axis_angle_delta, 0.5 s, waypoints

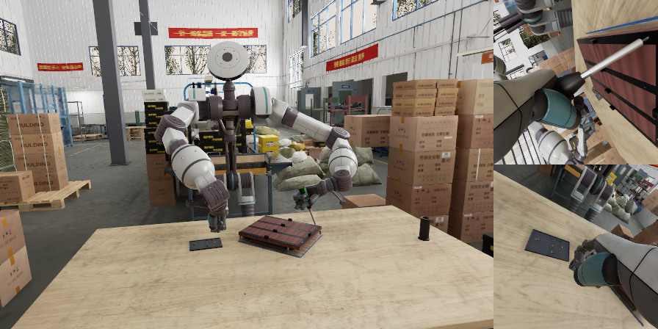R 694 -125 99, -1 0 -100, -97 26 1, 0, tips 44 95 117, 40 136 150, 8 50 80. L 582 239 178, 56 -80 -24, 83 54 14, 0, tips 47 -76 128, 29 -50 82, 7 -50 81. Base. Camera 1887 -155 630, -97 13 -19, 14 99 -3

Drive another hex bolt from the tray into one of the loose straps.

right position: 0.0 0.0 0.0; rotation: -0.40 -0.92 0.03 0.5; thumb: 0.0 0.0 0.0; index: 0.0 -0.1 -0.1; middle: 0.0 0.0 0.0
left position: 0.1 1.0 0.8; rotation: -1.00 0.10 -0.01 5.5; thumb: -0.1 -0.3 -0.1; index: 0.1 -0.9 -1.0; middle: 0.0 -0.8 -0.8
base: 0.0 0.0 0.0
